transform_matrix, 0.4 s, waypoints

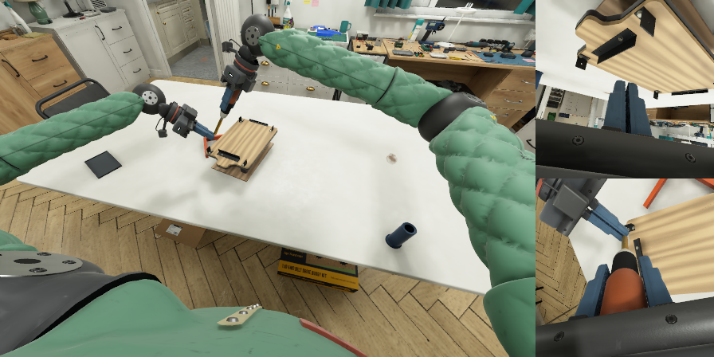R 673 290 285, -18 47 -86, 94 -19 -29, 34. L 645 364 171, 25 -67 -70, 94 34 1, 2. Camera 138 25 606, 63 15 -76, 24 -97 0
right matrix: 0.303 0.937 -0.176 0.673 0.861 -0.190 0.472 0.290 0.408 -0.295 -0.864 0.285; gripper: 0.034
left matrix: -0.229 0.941 0.248 0.645 0.658 0.338 -0.673 0.364 -0.717 0.009 -0.697 0.171; gripper: 0.002

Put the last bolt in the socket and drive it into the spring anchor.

right matrix: 0.304 0.937 -0.170 0.670 0.859 -0.193 0.474 0.294 0.412 -0.290 -0.864 0.277; gripper: 0.000
left matrix: -0.228 0.942 0.247 0.645 0.656 0.336 -0.676 0.364 -0.720 0.008 -0.694 0.172; gripper: 0.000
